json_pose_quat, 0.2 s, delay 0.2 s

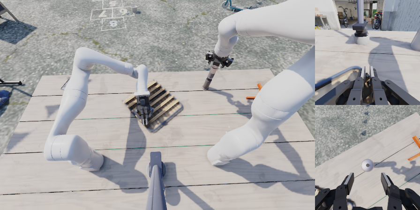R 512 -362 253, 36 -21 -91, -51 -86 0, 63. L 267 57 52, -93 -7 -36, -8 100 0, 10. Camera -92 -3 811, 52 -2 -85, -4 -100 0
{"right": {"position": [0.512, -0.362, 0.253], "rotation": [0.056, 0.942, -0.257, 0.207], "gripper": 0.063}, "left": {"position": [0.267, 0.057, 0.052], "rotation": [0.563, 0.032, -0.825, 0.021], "gripper": 0.010}}

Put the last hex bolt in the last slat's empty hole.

{"left": {"position": [0.292, 0.101, 0.078], "rotation": [0.484, 0.113, -0.865, 0.060]}}
